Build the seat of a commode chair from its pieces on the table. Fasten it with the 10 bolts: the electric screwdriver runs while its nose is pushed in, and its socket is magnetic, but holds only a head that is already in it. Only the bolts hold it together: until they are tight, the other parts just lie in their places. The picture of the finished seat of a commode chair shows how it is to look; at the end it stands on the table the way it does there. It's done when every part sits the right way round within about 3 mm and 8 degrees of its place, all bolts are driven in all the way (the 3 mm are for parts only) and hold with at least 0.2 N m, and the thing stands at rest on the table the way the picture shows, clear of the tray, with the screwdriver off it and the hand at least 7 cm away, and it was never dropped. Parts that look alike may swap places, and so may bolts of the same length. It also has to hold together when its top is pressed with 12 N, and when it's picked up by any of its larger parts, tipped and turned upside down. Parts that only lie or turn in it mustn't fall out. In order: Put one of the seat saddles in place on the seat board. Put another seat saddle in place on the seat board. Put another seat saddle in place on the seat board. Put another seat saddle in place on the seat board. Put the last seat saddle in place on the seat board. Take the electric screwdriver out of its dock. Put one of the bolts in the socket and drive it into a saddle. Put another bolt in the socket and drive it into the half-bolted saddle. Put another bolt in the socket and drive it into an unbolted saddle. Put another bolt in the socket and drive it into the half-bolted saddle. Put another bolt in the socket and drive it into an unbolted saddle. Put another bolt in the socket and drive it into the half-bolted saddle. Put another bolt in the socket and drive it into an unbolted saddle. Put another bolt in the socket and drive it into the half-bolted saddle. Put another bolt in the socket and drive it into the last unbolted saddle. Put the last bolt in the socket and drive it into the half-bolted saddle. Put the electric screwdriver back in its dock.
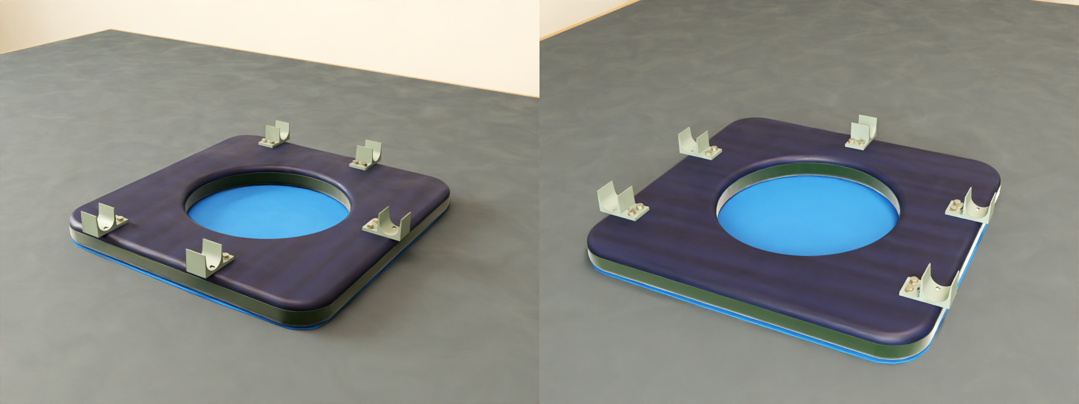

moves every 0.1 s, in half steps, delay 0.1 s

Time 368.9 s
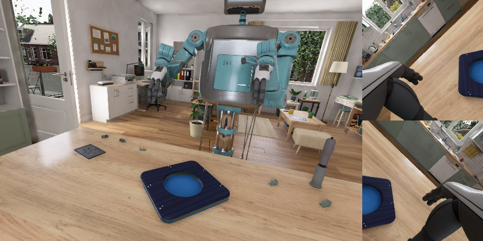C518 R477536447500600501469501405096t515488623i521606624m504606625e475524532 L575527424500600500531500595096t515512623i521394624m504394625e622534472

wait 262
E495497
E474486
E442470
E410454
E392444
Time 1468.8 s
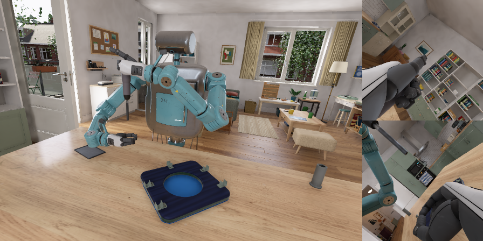C518 R452585442593489536536499407000t518539606i519551608m507543567e391576517 L438502438433492574574504567000t564405580i522467563m505470562e541554438

R489494441504536485500
R489494446504534485500e540530506
R489496450502530486500
R493498459502524490500
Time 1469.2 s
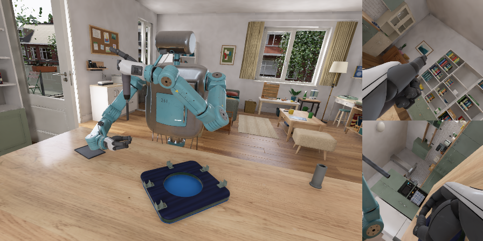C518 R450583430597478512512500401000t518539606i519551608m507543567e399582518 L438502438433492574574504567000t564405580i522467563m505470562e541554438

R497498473501516493500
R498498486500510496500
hold
hold
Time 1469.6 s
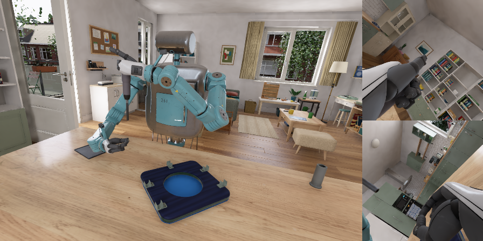C518 R449583425597475504504500400000t518539606i519551608m507543567e402584518 L438502438433492574574504567000t564405580i522467563m505470562e541554438

hold
hold
hold
R500500500
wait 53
L501502502
L503512501497504499500
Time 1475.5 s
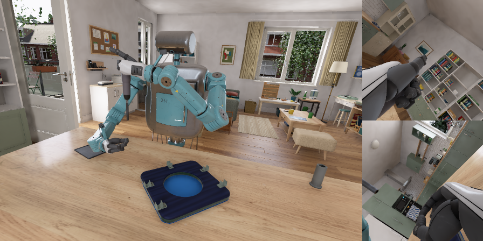C518 R449583425597475504504500400000t518539606i519551608m507543567e402584518 L438502438433492574574504567000t564405580i522467563m505470562e541554438

L503528503497508499500
L505550507496512500500
L507566510494516501500
L507566510494516501500
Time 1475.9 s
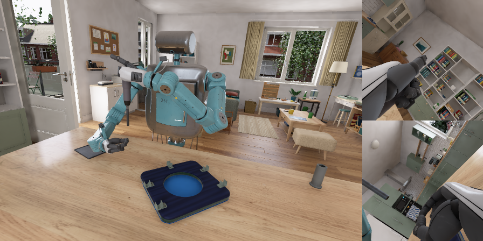C518 R449583425597475504504500400000t518539606i519551608m507543567e402584518 L439512439440493579579505561000t564405580i522467563m505470562e541560441

L506554508496512502500
L502536505
L501520502497502499500
hold
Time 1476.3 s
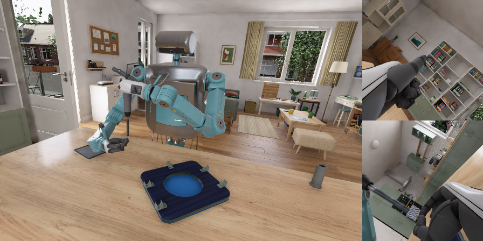C518 R449583425597475504504500400000t518539606i519551608m507543567e402584518 L440521441444494583582507556000t564405580i522467563m505470562e541565444

L500502500
hold
hold
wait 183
L500506500
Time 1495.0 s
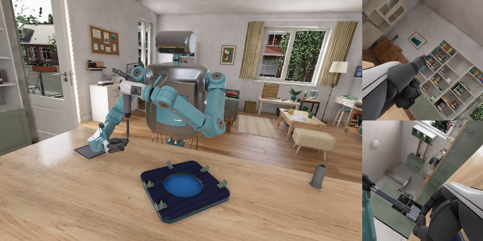C518 R449583425597475504504500400000t518539606i519551608m507543567e402584518 L440521440444494583582507556000t564405580i522467563m505470562e541565444

L498512501
L499512503
L501510502
L500508500
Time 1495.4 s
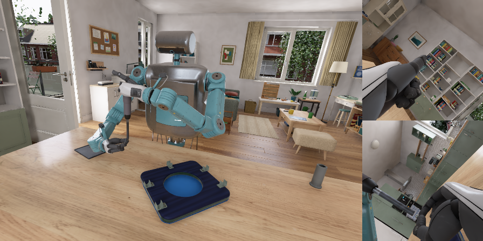C518 R449583425597475504504500400000t518539606i519551608m507543567e402584518 L440524441444494583582507556000t564405580i522467563m505470562e541567446

hold
L500502500
hold
L501502502
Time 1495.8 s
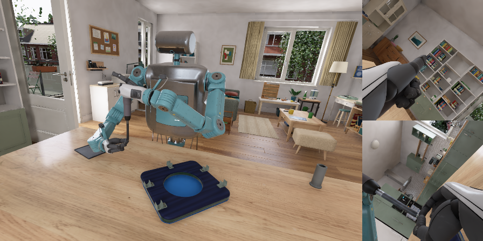C518 R449583425597475504504500400000t518539606i519551608m507543567e402584518 L440525441444494583582507556000t564405580i522467563m505470562e541567446

hold
L501502502500504500500
L503500501500510500500
L505500502497512499500
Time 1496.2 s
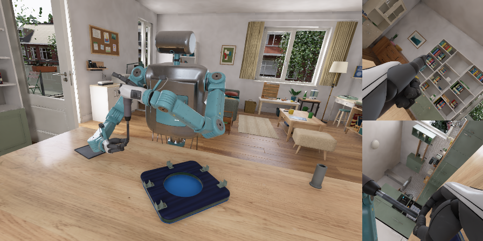C518 R449583425597475504504500400000t518539606i519551608m507543567e402584518 L441525441447494584584507554000t564405580i522467563m505470562e540567446

L503498503497510499500
L501498502500500500500
L499500498500492500500
L497500499497488499500e518500496
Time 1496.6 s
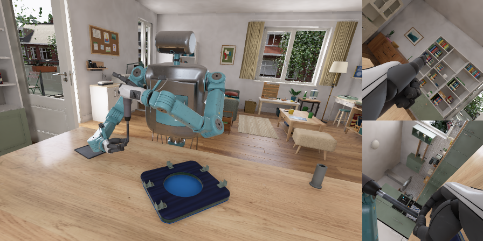C518 R449583425597475504504500400000t518538606i519551608m507543567e402584518 L441525441448494585585507553000t564405580i522467563m505470562e540567446

L496500500497488499500e521496493
L495500498499486498500e523496492
L494502496500488500500e519496494
L499500498500496500500
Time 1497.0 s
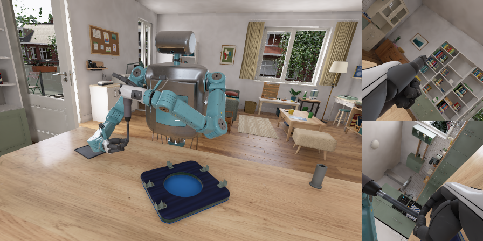C518 R449583425597475504504500400000t518538606i519551608m507543567e402584518 L439525440440494580579507560000t564405580i522467563m505470562e544566445

L503498501500504500500
L503496503499510498500
L503494503497510499500
L503492503
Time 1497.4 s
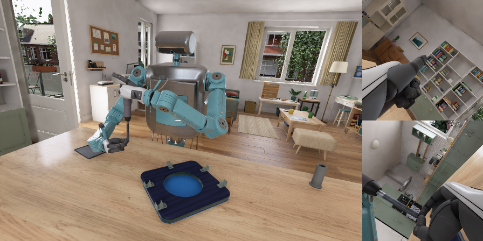C518 R449583425597475504504500400000t518538606i519551608m507543567e402584518 L440525441444494583582507556000t564405580i522467563m505470562e543565444

L501492502500502500500
L500494500
R500500500
hold
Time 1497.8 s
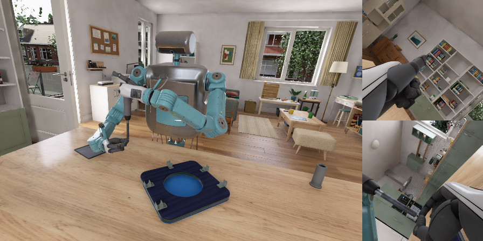C518 R449583425597475504504500400000t518538606i519551608m507543567e402584518 L440524441445494583583507555000t564405580i522467563m505470562e543565444

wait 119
Rt500501500i500499500
Rt500499500i500501500
Rt500498500i500502500
Rt500497500i500503500
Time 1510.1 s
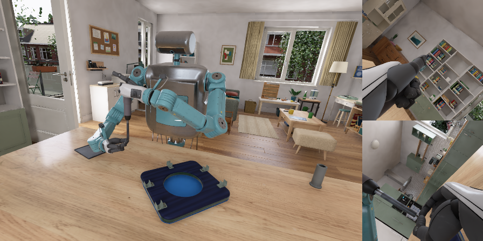C518 R449583425597475504504500400000t518538606i519552608m507543567e402584518 L440524441445494583583507555000t564405580i522467563m505470562e543565444

Rt500496500i499505500m500500501
Ri499506500m500500502
Rt500499500m500499503
Rm500499504
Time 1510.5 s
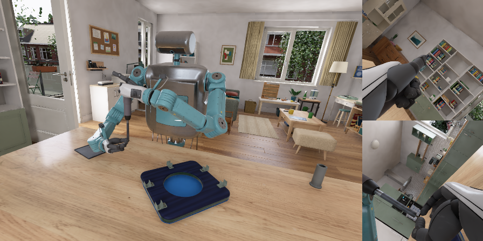C518 R449583425597475504504500400001t518534606i518559608m507543570e402584518 L440524441445494583583507555000t564405580i522467563m505470562e543565444

R498502501 L500498500
R494504501m500500502 L500494500
R485506500499500503500m500501502 L500488500
R475510502499498507500t500501500i500499499 L503486501
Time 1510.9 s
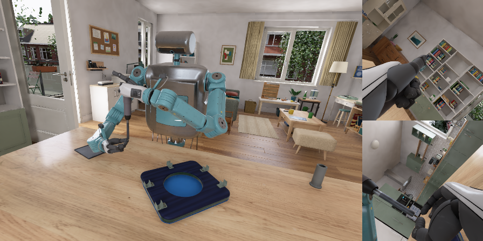C518 R448584425597476504504500400001t518534606i518559608m507543573e401583518 L440523441445494583583507555000t564405580i522467563m505470562e543565444

R465514509498494521500t500503500i500497499m499501500 L504492500
R457516517496490537500t500502499m500500497 L511504500499498498500
R453512527495486554500i500498499m500500497 L524524496499494498500
R450510535492484567500t500499501i500501501m500500502 L540538491499494498500
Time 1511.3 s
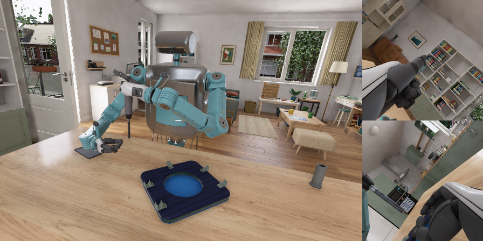C518 R440588429599500511511499401000t518537605i519557607m507543571e392577518 L443524440443494582582506557000t564405580i522467563m505470562e546566444

R452508541487482575500m500500502 L561540484500494500500
R457508541485482576500m500500502 L578532479500496500500
R458508543483480575500m500500501 L591518479
R458510544479476571500 L600506478499498498500
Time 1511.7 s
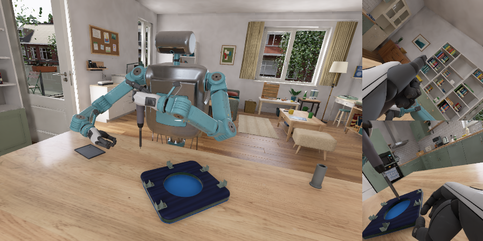C518 R429592438582553520524499403000t518536607i519558608m507543573e378564523 L458531436440493580580506560000t564404580i522467563m505470562e559571449

R456512543477468562500 L606500478e580496517
R457514541479456551500 L608498477
R459516540481442537500 L608498477
R459518540482432528500e497484473 L607500475500500500500
